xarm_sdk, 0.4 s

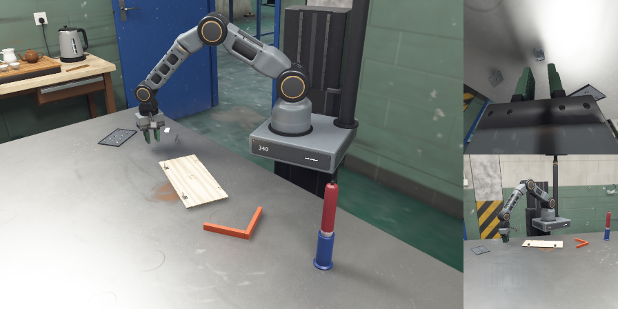R 240 -487 809, -1 0 -100, 84 -54 -1, 26. Base. Camera 1324 462 1477, -77 -43 -47, -48 88 -2
arm.set_servo_cartesian([239.7, -486.7, 808.9, -179.7, 0.0, 57.4])
arm.set_gripper_position(235)
base.move(0.0, 0.0, 0.0)

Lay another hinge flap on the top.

arm.set_servo_cartesian([243.2, -480.9, 806.2, -179.7, 0.0, 57.5])
base.move(-0.1, 0.0, 0.0)
